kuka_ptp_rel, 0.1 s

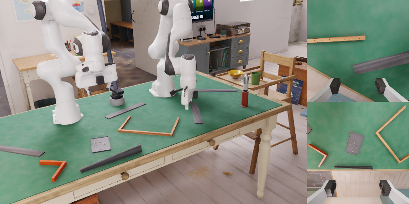R joints -2 -19 11 144 5 55 6, 480 -288 301, 0 0 -100, 0 100 0, 80. L joints -14 16 29 139 -16 28 -111, 528 217 111, 1 0 -100, -66 76 -1, 64. Camera 1823 -744 797, -81 45 -38, 51 86 -5

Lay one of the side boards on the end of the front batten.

L: PTP_REL {A1 -1.77, A2 0.09, A3 0.68, A4 1.38, A5 -1.29, A6 -1.31, A7 -6.70}
